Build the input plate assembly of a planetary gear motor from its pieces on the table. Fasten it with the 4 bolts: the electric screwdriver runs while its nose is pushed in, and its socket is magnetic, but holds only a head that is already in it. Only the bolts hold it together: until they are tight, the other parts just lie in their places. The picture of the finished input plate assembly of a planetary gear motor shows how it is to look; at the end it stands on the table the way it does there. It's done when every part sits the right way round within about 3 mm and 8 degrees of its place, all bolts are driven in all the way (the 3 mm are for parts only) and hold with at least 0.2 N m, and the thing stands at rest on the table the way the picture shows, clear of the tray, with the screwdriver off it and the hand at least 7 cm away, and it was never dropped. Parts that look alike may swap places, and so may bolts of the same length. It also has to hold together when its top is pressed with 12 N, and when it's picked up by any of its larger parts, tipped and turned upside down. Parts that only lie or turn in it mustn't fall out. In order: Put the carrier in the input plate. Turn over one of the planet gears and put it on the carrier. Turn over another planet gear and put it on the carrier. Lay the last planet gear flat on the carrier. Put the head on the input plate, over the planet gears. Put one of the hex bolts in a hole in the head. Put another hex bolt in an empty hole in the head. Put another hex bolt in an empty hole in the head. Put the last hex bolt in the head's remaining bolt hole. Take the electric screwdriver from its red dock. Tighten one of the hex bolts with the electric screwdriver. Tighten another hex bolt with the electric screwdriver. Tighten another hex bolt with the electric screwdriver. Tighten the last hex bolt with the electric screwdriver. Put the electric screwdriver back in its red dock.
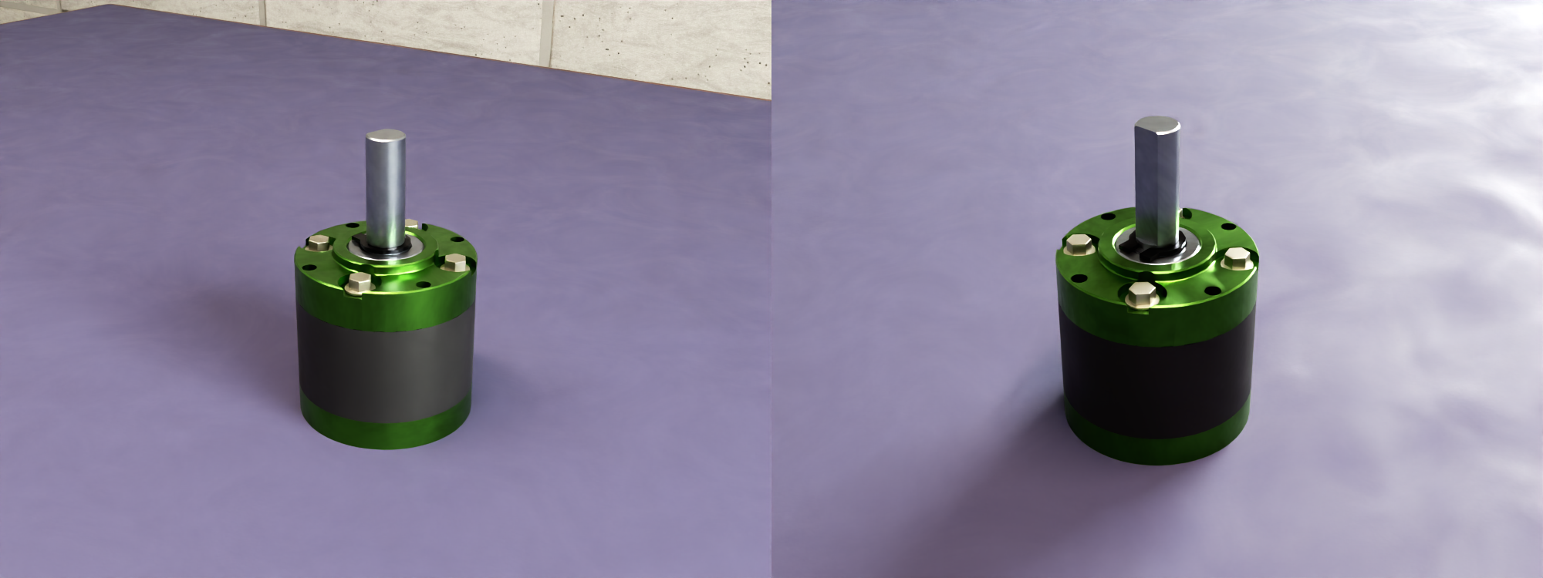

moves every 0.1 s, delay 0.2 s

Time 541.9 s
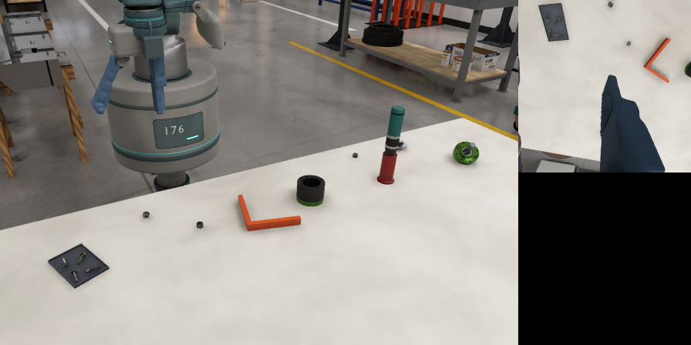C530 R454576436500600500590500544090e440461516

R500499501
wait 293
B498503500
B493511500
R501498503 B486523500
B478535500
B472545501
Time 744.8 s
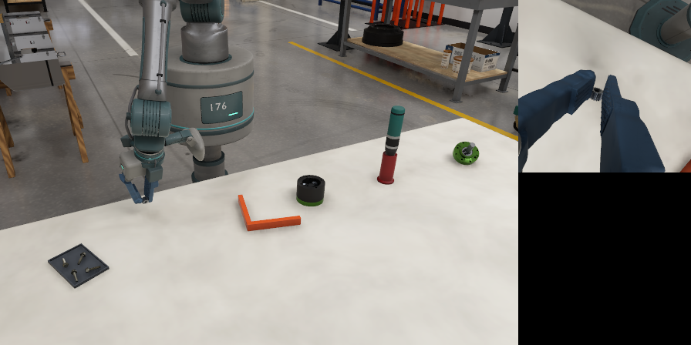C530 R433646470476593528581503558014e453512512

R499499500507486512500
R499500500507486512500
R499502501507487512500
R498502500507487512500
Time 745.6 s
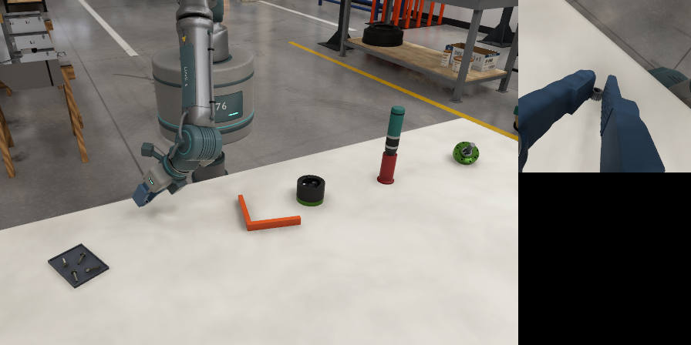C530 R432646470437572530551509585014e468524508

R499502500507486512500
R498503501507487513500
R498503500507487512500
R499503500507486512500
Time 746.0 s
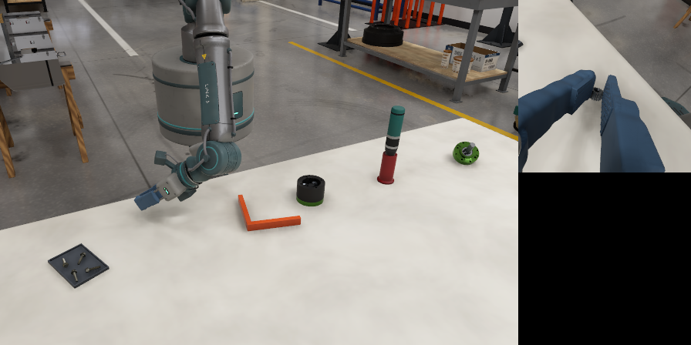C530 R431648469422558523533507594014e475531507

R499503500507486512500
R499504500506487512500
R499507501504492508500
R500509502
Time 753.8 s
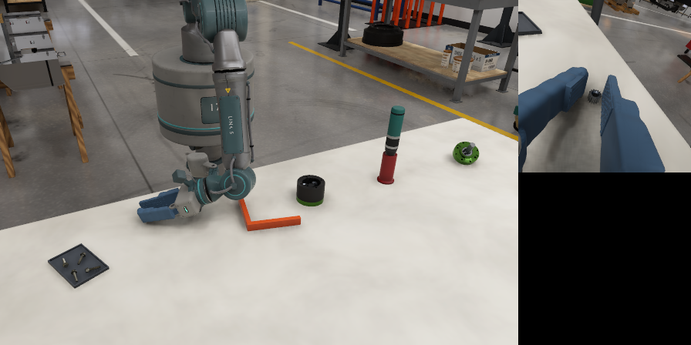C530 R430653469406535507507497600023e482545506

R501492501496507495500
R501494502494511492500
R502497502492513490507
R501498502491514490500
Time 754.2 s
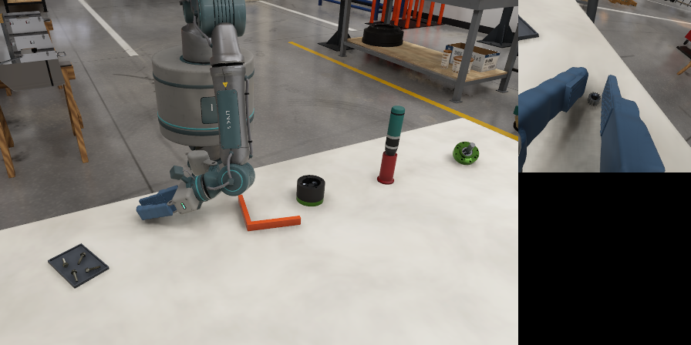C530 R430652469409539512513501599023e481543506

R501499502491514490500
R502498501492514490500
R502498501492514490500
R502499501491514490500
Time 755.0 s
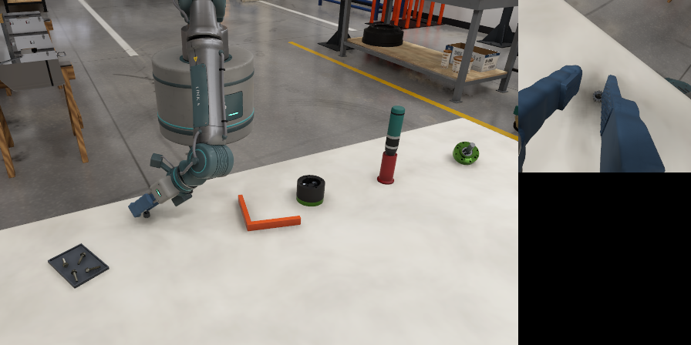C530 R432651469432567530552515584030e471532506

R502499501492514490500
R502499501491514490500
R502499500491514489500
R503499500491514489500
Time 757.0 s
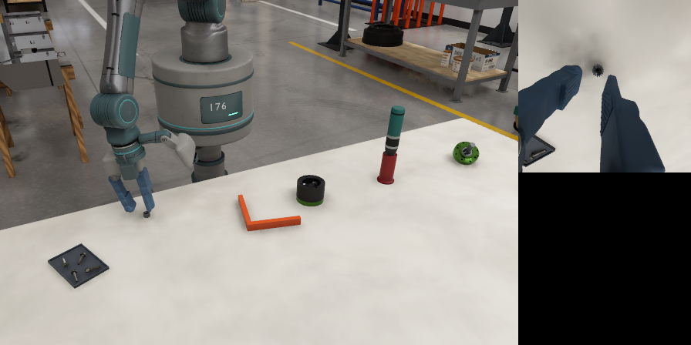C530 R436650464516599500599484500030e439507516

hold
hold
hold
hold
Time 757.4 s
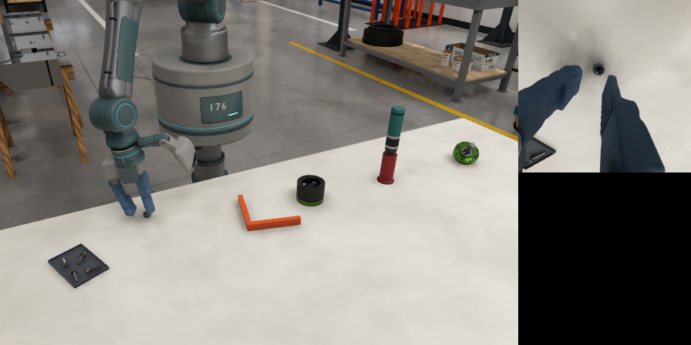C530 R436652463517599500599483499030e438509516

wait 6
R501499501500501500490
R501500504
R501503509
R500506511499500500500
R500508509
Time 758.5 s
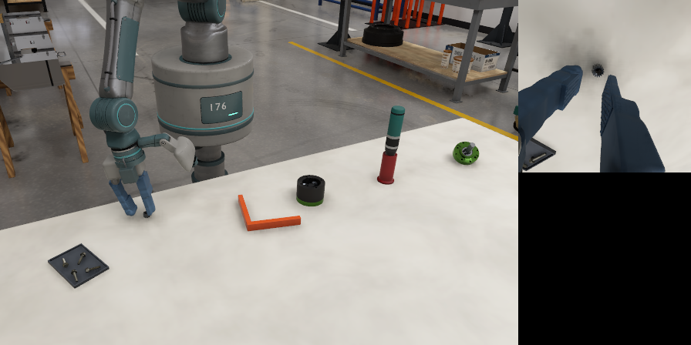C530 R436652464517599500599483498019e438509516

R500508505
R500507502
R500506501
R500504501
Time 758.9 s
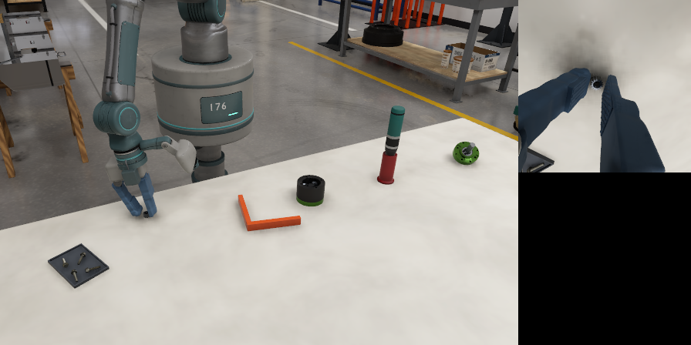C530 R436656467517599499599483498020e438510515

R500502501
R501501501500500500491
hold
hold
hold
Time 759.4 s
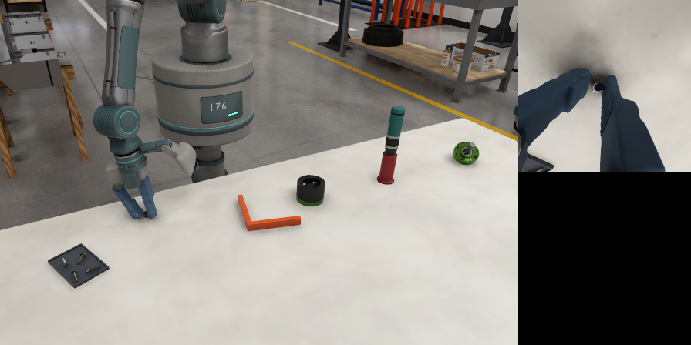C530 R436657467517599499599483498020e437512515

hold
hold
R501500502499500500495
R501499502
R501498502
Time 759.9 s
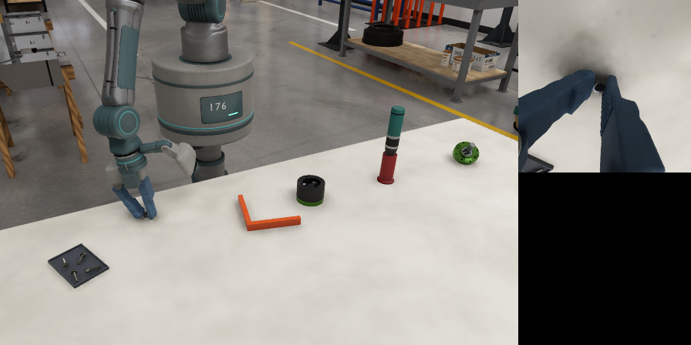C530 R436657467517599500599483498014e437512514

R501496502
R501493502
R501490501
R501490501
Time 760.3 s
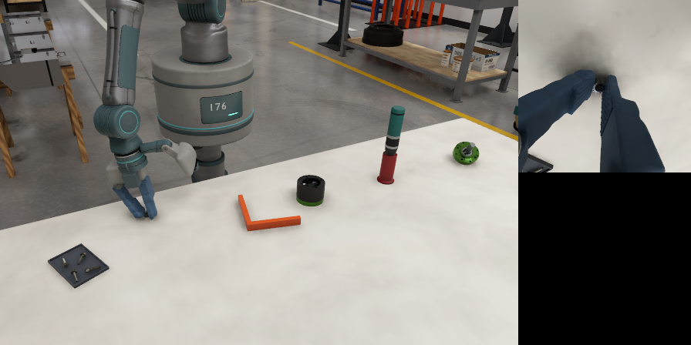C530 R436657467517599499599483499014e437511515

hold
hold
R500498501
hold
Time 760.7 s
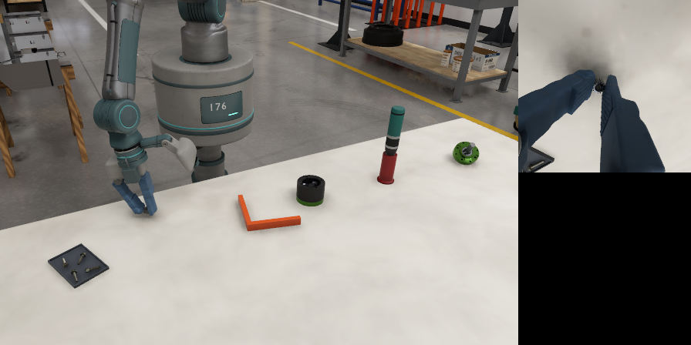C530 R436654467517599499599483499014e438509516

hold
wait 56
R502496502500499500500
R506490502500497500500
R515483503499494501500
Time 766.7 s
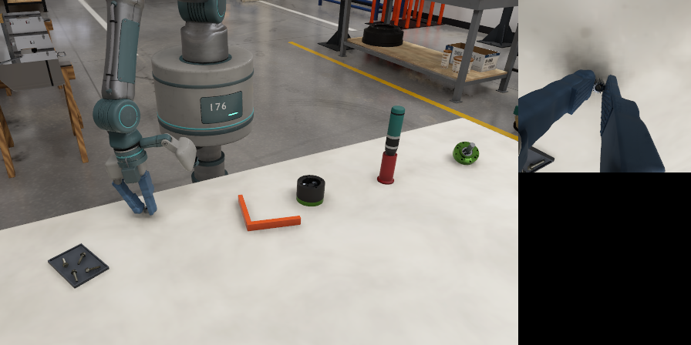C530 R436654467517599499599483499014e438509516

R526480506499489501500
R534480508499485501500
R537481509499482502500
R536482509498480502500
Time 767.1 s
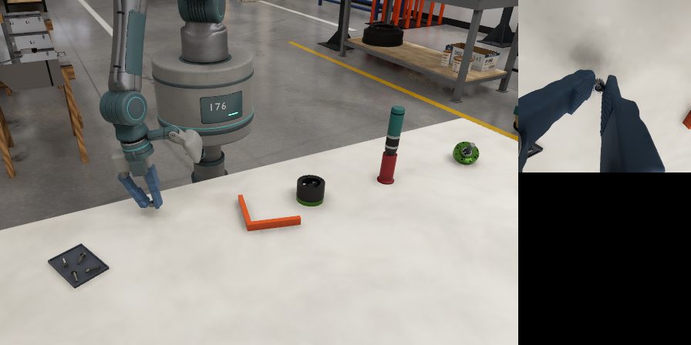C530 R442649468516599499598484507014e442504517

R536485509498480501500
R535489509499481501500
R535491509499481501500
R534493509499480501500
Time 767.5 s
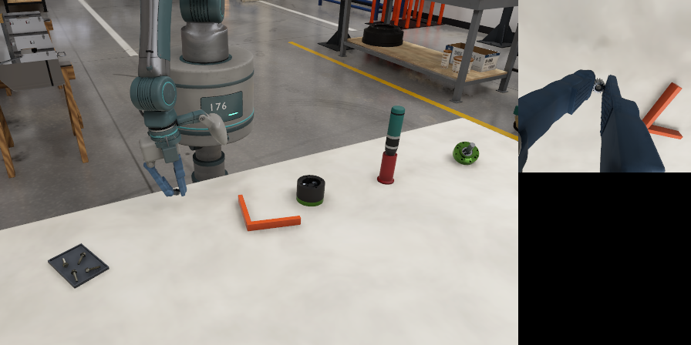C530 R457642471513599501593487534014e453497520

R533494509498480501500
R532496509498481501500
R531497508498481501500
R531497506499481501500
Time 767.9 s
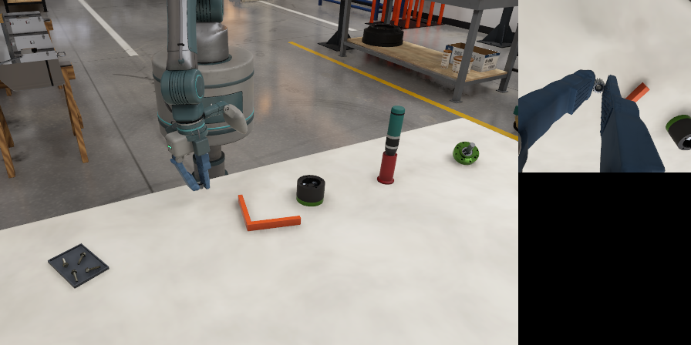C530 R471640473511599503580490559014e463494522

R530497506499481502500
R531498506498481501500
R532499507498481501500
R532499508498481501500
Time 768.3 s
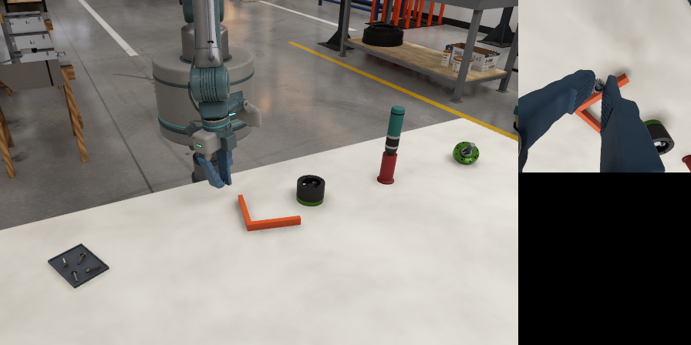C530 R483639476508600503562493578014e472493523

R532499508498481501500
R532498508497480500500
R532498508497480500500
R533498509497481501500
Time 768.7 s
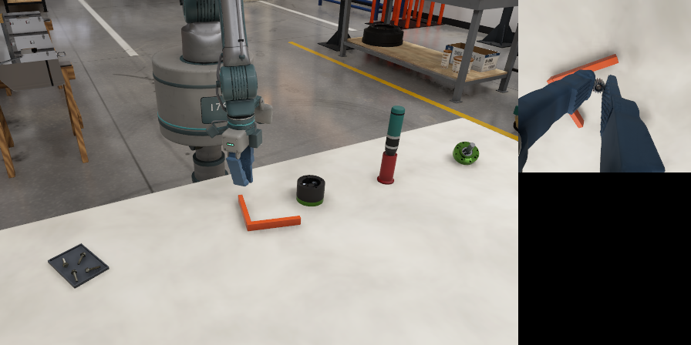C530 R497639478505600502538496592014e481493525

R534499509498481501500
R535499508498481500500
R537499508497481500500
R538499508497481500500
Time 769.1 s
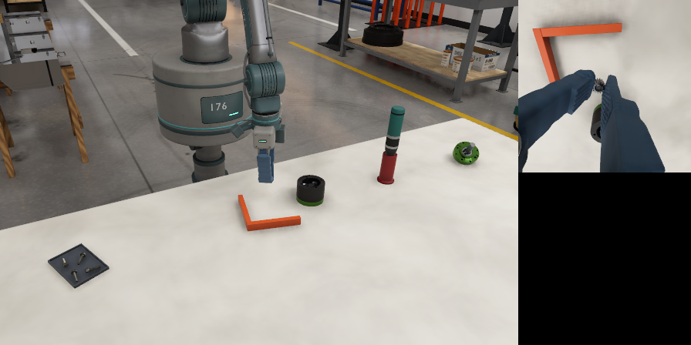C530 R510639481503600499511500599014e490493528

R539499508497481500500
R536500508497482500500
R533501508497485500500
R526504507498489499500
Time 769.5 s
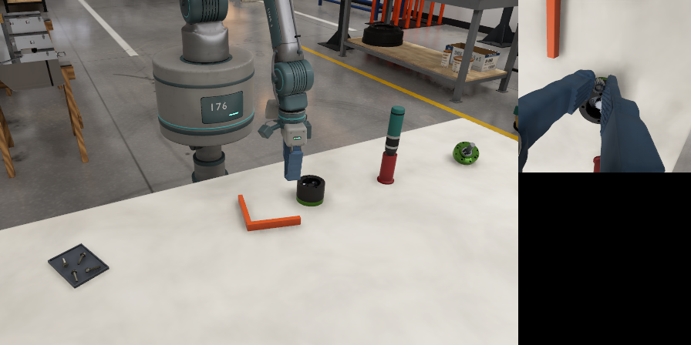C530 R526639483503600497483504599014e500494531

R517507505
R508508503500498499500
R502505501
hold
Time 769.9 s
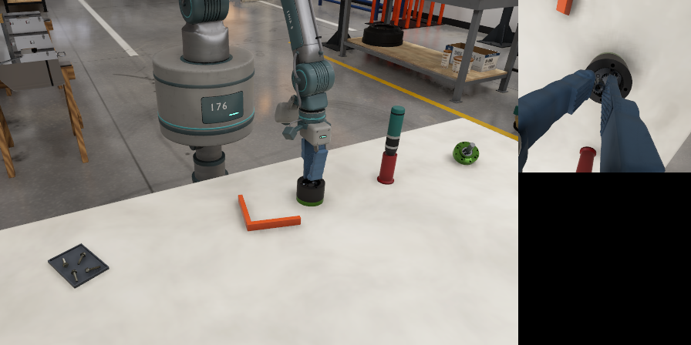C530 R537641486504600494468507594014e506497533

R499498500499500500500
R499498501
hold
hold
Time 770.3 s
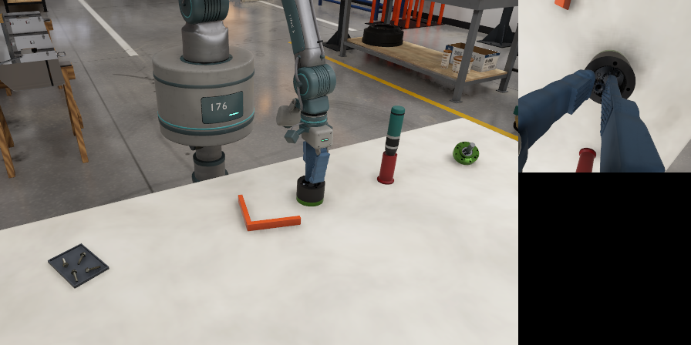C530 R538643486504600494467507594014e507498533

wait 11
R500501500
R500505500500500501500
R500507501
R500507501
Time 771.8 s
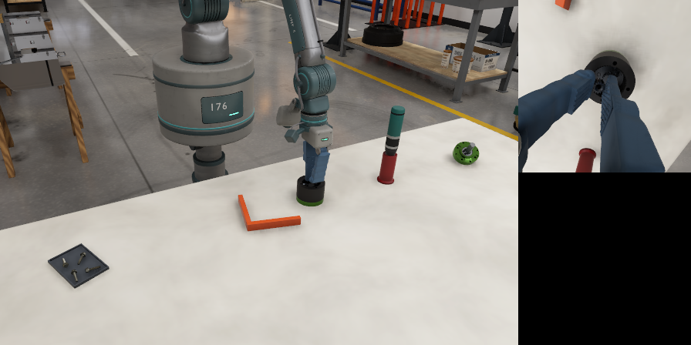C530 R538643486504600494467507594014e507498533

R499504501
R499501500
R499499499
R500499499
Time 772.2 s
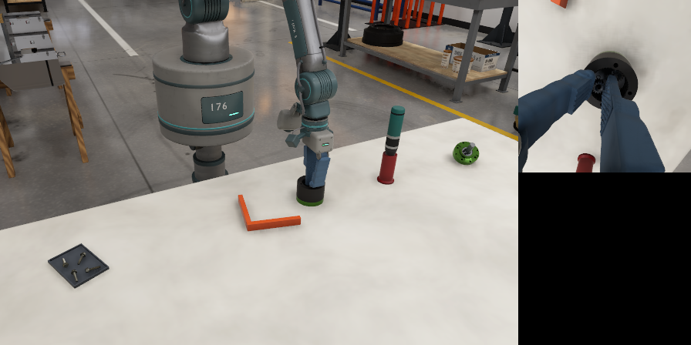C530 R538646486503600494467507594014e509500532

hold
R500500500
hold
hold
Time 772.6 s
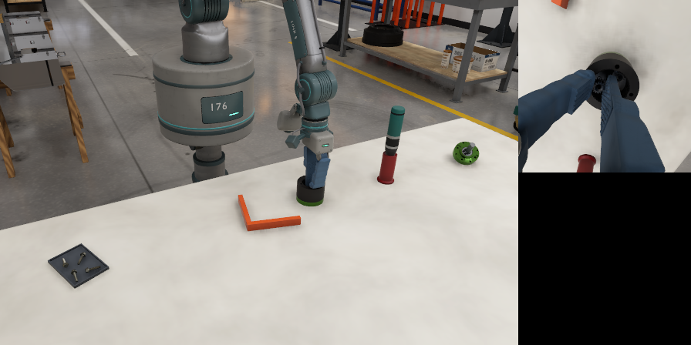C530 R538646485503600494467507594014e509501532

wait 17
R499498500
R499498500499500501500
hold
hold
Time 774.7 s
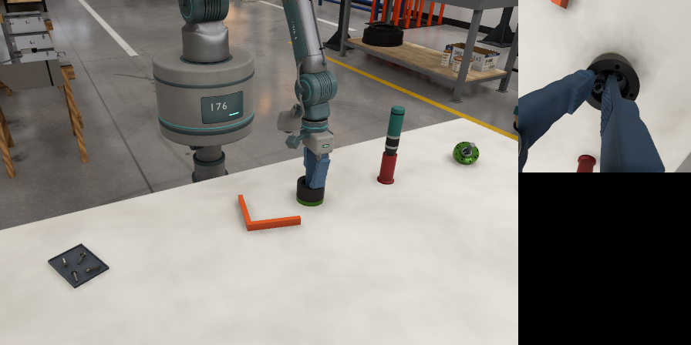C530 R538646485503600494467507594014e509501532

hold
R500499500
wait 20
R500499500500500499514
R500499500500500499505
hold
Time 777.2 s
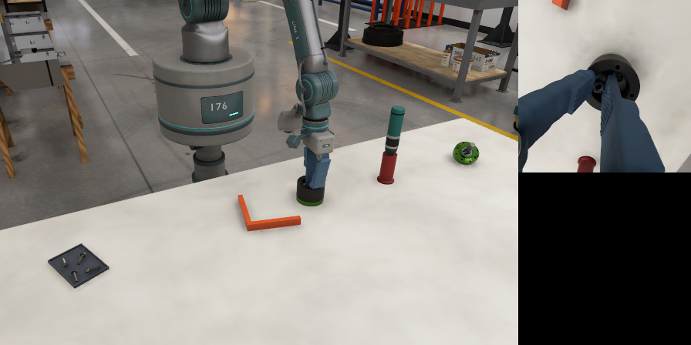C530 R538646485502600493467507594014e509501532

hold
hold
R498498501
R498497501
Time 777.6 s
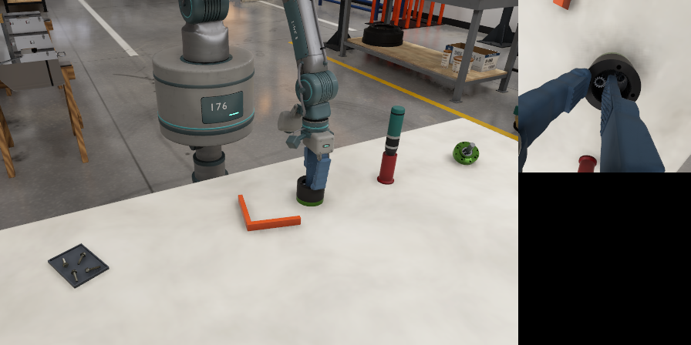C530 R538646485503600493467507594019e509501532

hold
hold
hold
hold
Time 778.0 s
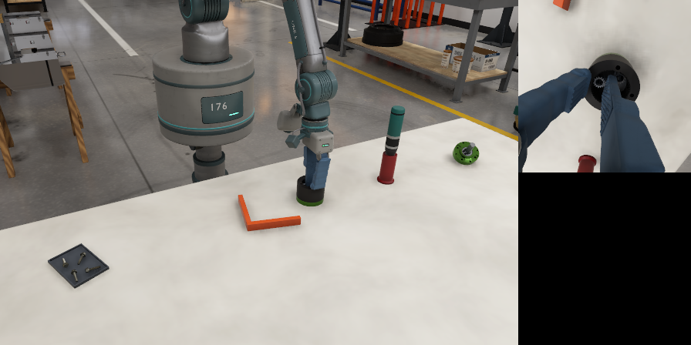C530 R538646485503600493467507594019e509501532

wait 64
R499496500
R499489500
R500479501
R500468501
R499460501
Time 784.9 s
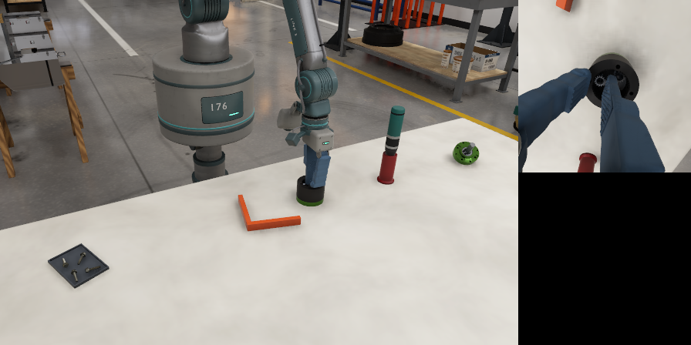C530 R538643485503600493467507594019e508499532

R499452500
R499449500
R500451500
R500458501
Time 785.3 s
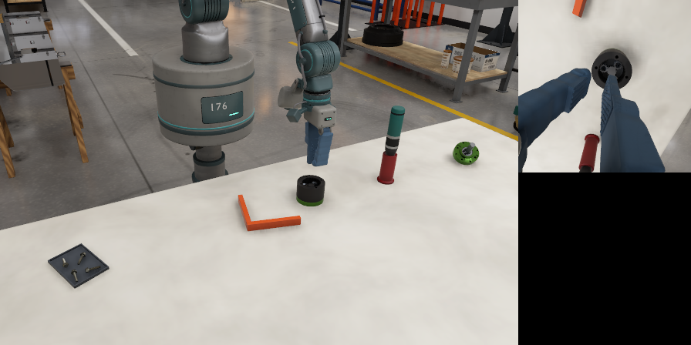C530 R538627485503600493467508594019e504489538

R500465501
R499472501
R499484501
hold
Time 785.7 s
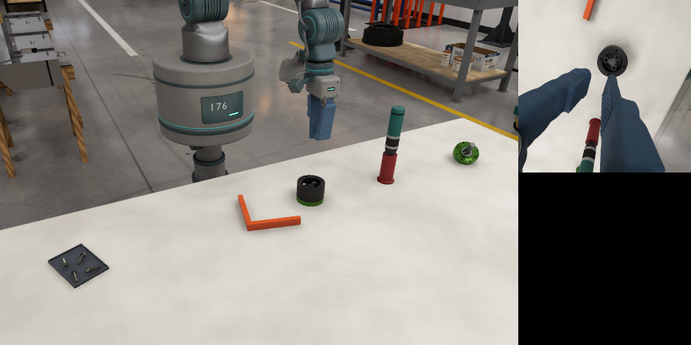C530 R538610485503600493467507594019e500480545

hold
hold
hold
hold
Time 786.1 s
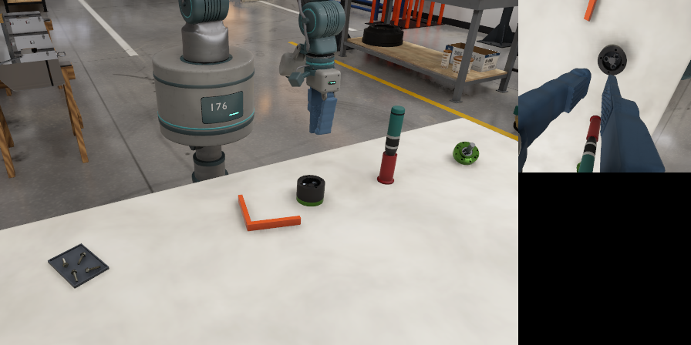C530 R538608485503600493467507594019e499478547

hold
B501502500
B503509500
B507520500
B510531500
B514541500
B517550500
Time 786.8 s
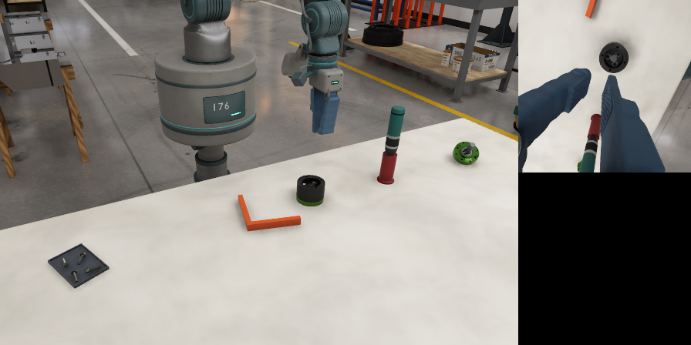C530 R541608485503600493467507594019e502478547

B520558500
B521563500
B522566500
B523566501
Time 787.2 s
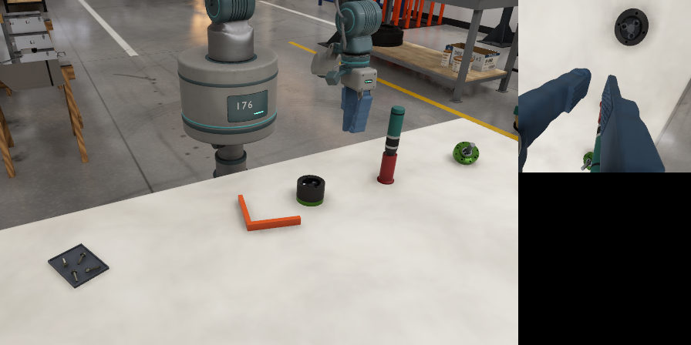C530 R562608488503600493467507594019e523478550

B523565501
B521561500
B519556500
B516549500
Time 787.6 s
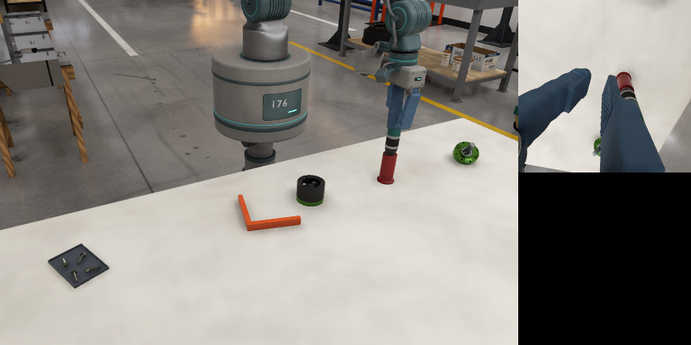C530 R591608492503600493467507594019e551478554

B513540500
B510529500
B507518500
hold
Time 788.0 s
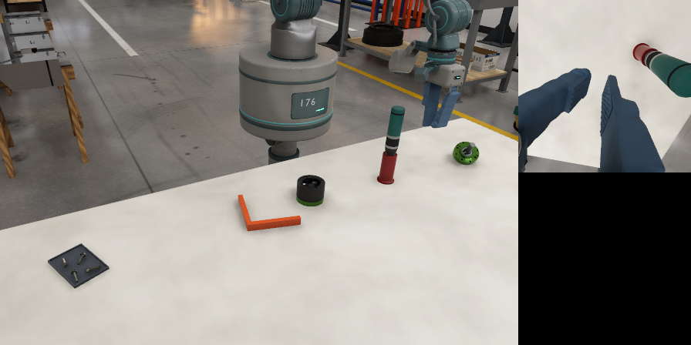C530 R612608495503600493467507594019e572478557

hold
hold
hold
hold
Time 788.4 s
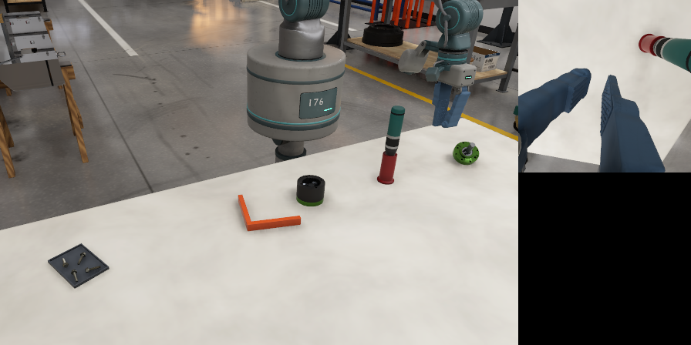C530 R617608496503600493467507594019e577478558

hold
hold
hold
hold
hold
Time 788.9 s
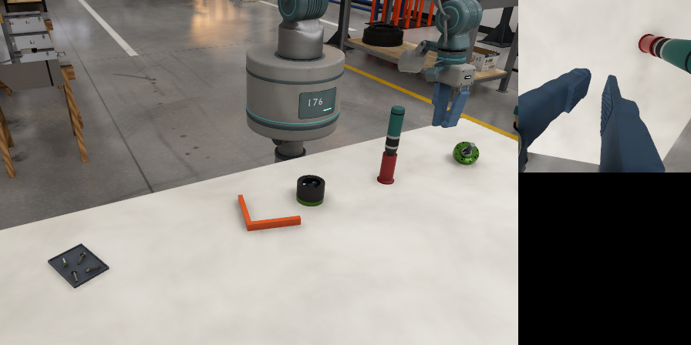C530 R617608496503600493467507594019e577478558

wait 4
R501498502
R505497505501501500500
R512498509503502500500
R521504515506504501500
R528511521510506501513
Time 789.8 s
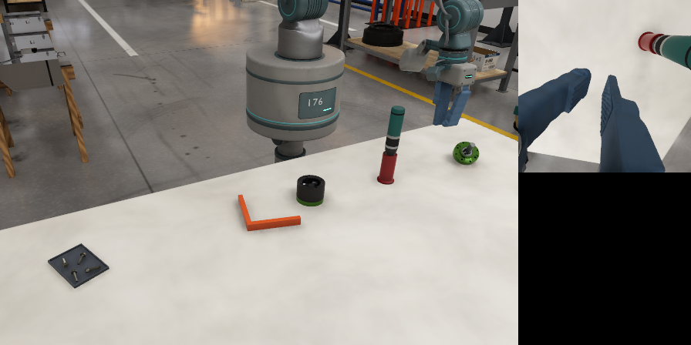C530 R618608497503600494468506594019e577478558

R532516526514509502500
R533517528516510502500
R534517529516510501500
R533517528516511501500
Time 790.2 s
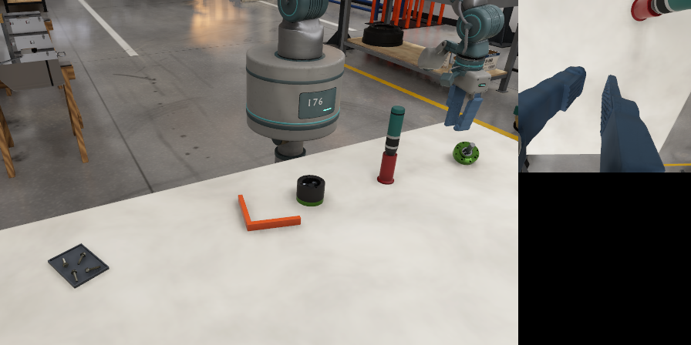C530 R630613505501600510478491597033e584484556

R531516527517511501500
R530517525517511501500
R532517524517511501500
R533517525517511501500
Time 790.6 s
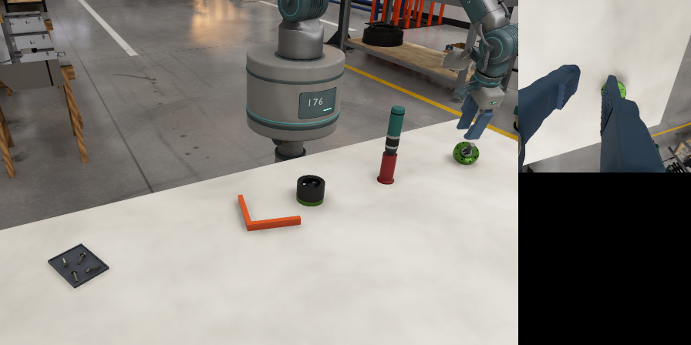C530 R644620516501595532493468595032e594496551

R531516525515510501500
R527515523513508500500
R523513521510506500500
R518512518507505500500
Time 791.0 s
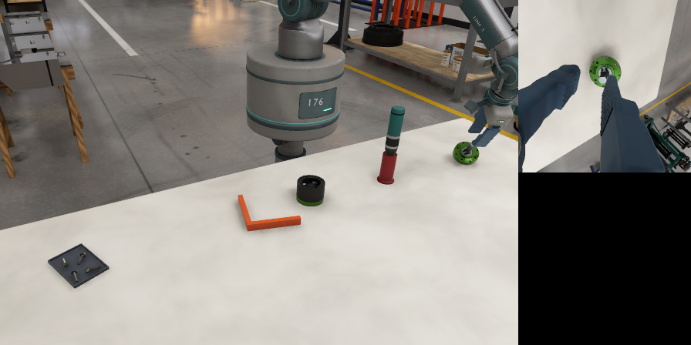C530 R657627525505586551507448585032e602512547

R512510514504503499500
R506508510
R502504506
hold
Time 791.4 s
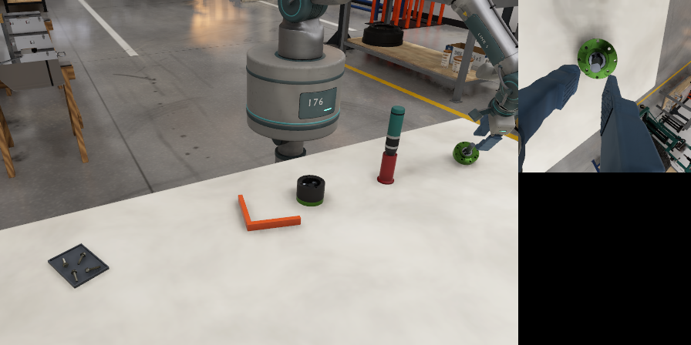C530 R665633532508581559511441580032e607521547

hold
hold
hold
hold
hold
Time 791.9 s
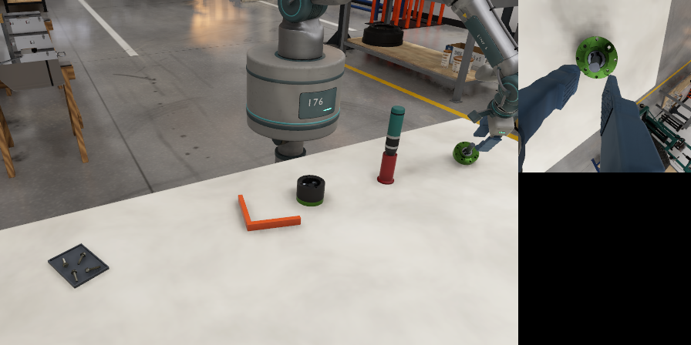C530 R665633532509581559511441580032e607521547

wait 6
R497500500500500500496
R492505500500501501500
R488510501
R490514505500501500500
R494514509500501500500
R497513511
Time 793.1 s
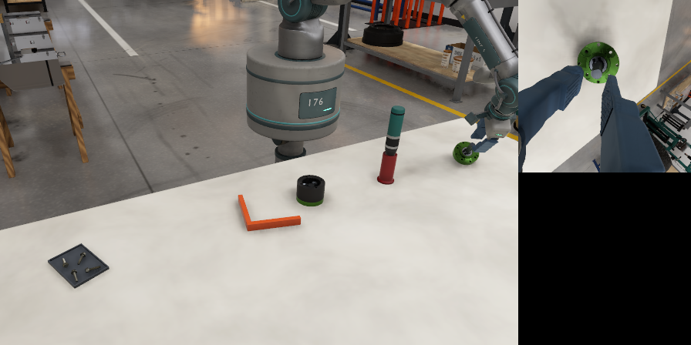C530 R663636532508581559512441580028e607522546

R499511510
R500509509
R500507507
R500505505
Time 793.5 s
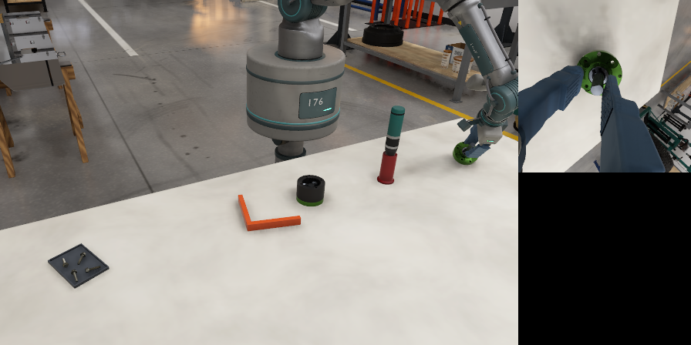C530 R662642536509581559513441579028e608523547

R499504503
hold
hold
R499498501500500500472
